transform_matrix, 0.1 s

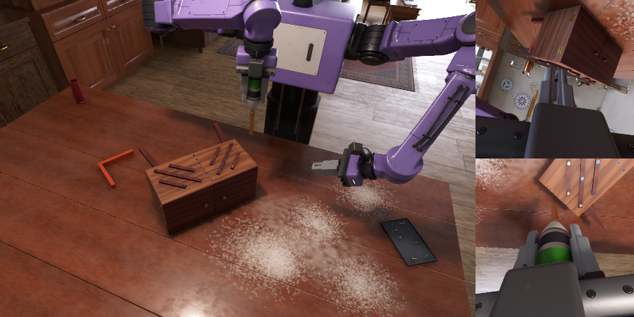R 415 -23 367, 0 0 -100, 26 -97 0, 37. L 430 186 193, -10 -86 -50, 98 0 -19, 2. Base. Camera 1066 182 785, -68 -25 -69, -38 93 3
right matrix: 0.965 0.261 0.000 0.415 0.261 -0.965 -0.005 -0.023 -0.001 0.005 -1.000 0.367; gripper: 0.037
left matrix: -0.157 0.983 -0.099 0.430 0.513 -0.005 -0.859 0.186 -0.844 -0.186 -0.503 0.193; gripper: 0.002
base: 0.000 0.000 0.000

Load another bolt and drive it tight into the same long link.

right matrix: 0.965 0.262 0.002 0.420 0.262 -0.965 -0.003 -0.008 0.001 0.003 -1.000 0.377; gripper: 0.027
left matrix: -0.078 0.992 -0.101 0.428 0.336 -0.069 -0.939 0.119 -0.939 -0.108 -0.328 0.215; gripper: 0.000
